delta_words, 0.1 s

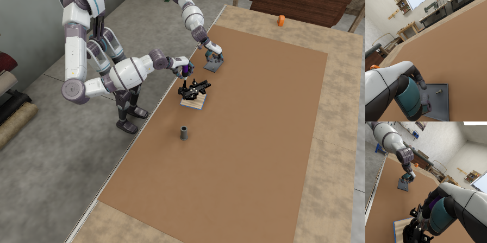R 7 1059 1128, 23 97 6, 84 -23 50, 25, tips 21 37 152, 33 82 154, 9 83 153. L 222 1237 1449, 0 100 -1, -100 0 1, 2, tips 24 -42 133, 27 -75 135, 8 -54 92. Base. Camera 2033, 0 80 59, 100 0 0

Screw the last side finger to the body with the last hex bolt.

R down 1 close 15t502523492i499490498m500488495 L right 0t500500500i500500500m500500499
